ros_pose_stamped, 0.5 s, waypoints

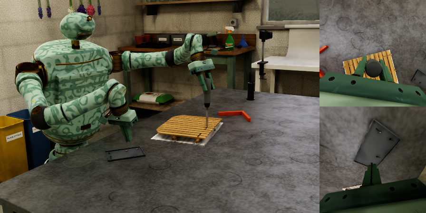R 593 -83 827, -3 28 -96, -97 -24 -4, 2. L 700 292 974, 42 -5 -91, -10 -100 1, 34. Base. Camera 1631 -921 1314, -69 68 -26, 71 71 -4
right_pose: {position: {x: 0.5928, y: -0.0825, z: 0.8267}, orientation: {x: -0.782, y: 0.607, z: 0.097, w: 0.103}}
right_gripper: {position: 0.0016}
left_pose: {position: {x: 0.7002, y: 0.2918, z: 0.9738}, orientation: {x: 0.975, y: -0.046, z: 0.217, w: 0.014}}
left_gripper: {position: 0.0340}
base: {forward: 0.0000, left: 0.0000, turn_left: 0.000}

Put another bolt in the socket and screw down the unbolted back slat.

right_pose: {position: {x: 0.5979, y: -0.0472, z: 0.8365}, orientation: {x: -0.432, y: 0.852, z: 0.278, w: 0.106}}
right_gripper: {position: 0.0000}
left_pose: {position: {x: 0.7002, y: 0.2920, z: 0.9737}, orientation: {x: 0.975, y: -0.046, z: 0.217, w: 0.013}}
left_gripper: {position: 0.0240}
